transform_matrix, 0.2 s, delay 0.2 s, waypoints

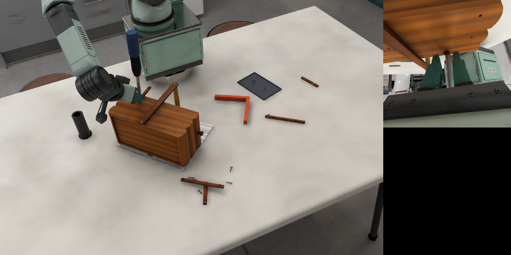R 329 -212 187, -47 48 -74, -72 -69 0, 23. Camera 1240 -337 920, -67 22 -70, 39 92 -8
matrix: 0.515 -0.720 -0.465 0.329 -0.534 -0.694 0.483 -0.212 -0.671 0.000 -0.742 0.187; gripper: 0.023

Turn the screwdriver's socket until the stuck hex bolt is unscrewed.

matrix: 0.520 -0.681 -0.516 0.322 -0.485 -0.733 0.478 -0.205 -0.703 0.001 -0.711 0.188
